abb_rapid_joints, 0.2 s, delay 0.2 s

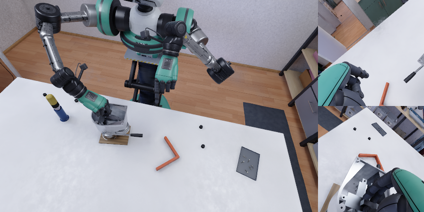R joints -62 145 63 83 140 -55 -59, 540 -67 205, 0 0 -100, 3 100 0, 6, tips 14 38 124, 24 58 126, 6 61 125, -10 42 57, -22 41 52. L joints 78 45 -36 121 60 -112 51, 474 177 353, 0 0 -100, -100 0 0, 72, tips 15 12 123, 15 -106 124, 6 -44 74, -10 -40 66, -21 -39 60. Torso joints 227. Base. Camera 925 245 851, -60 -9 -80, -22 97 5
T_ROB_R: MoveAbsJ [-61.6,144.8,63.4,83.2,140.2,-55.1,-59.2], vmax, fine, tool0;
T_ROB_R: g_MoveTo 6.4;
T_ROB_R: Set_thumb [14.1,38.0,123.7];
T_ROB_R: Set_index [24.0,57.9,125.6];
T_ROB_R: Set_middle [6.5,60.8,124.6];
T_ROB_R: Set_ring [-10.4,42.3,57.1];
T_ROB_R: Set_little [-22.1,41.3,51.6];
T_ROB_L: MoveAbsJ [77.9,45.3,-35.8,121.0,60.0,-112.4,51.0], vmax, fine, tool0;
T_ROB_L: g_MoveTo 72.1;
T_ROB_L: Set_thumb [15.1,12.3,123.0];
T_ROB_L: Set_index [15.4,-105.6,123.8];
T_ROB_L: Set_middle [6.3,-44.0,74.1];
T_ROB_L: Set_ring [-9.7,-40.0,66.1];
T_ROB_L: Set_little [-21.5,-39.1,59.7];
Set_torso [227.2];
Set_base [0.0,0.0,0.0];

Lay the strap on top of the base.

T_ROB_R: g_MoveTo 22.5;
T_ROB_R: Set_thumb [15.2,28.4,124.6];
T_ROB_R: Set_index [23.9,65.1,125.5];
T_ROB_R: Set_middle [6.5,66.3,125.7];
T_ROB_R: Set_ring [-10.0,40.3,63.1];
T_ROB_R: Set_little [-21.0,39.6,58.2];
T_ROB_L: g_MoveTo 71.7;
T_ROB_L: Set_thumb [15.0,12.0,123.1];
T_ROB_L: Set_index [15.6,-105.7,124.2];
T_ROB_L: Set_middle [6.3,-44.0,73.9];
T_ROB_L: Set_ring [-9.8,-40.0,65.9];
T_ROB_L: Set_little [-21.3,-39.1,59.6];
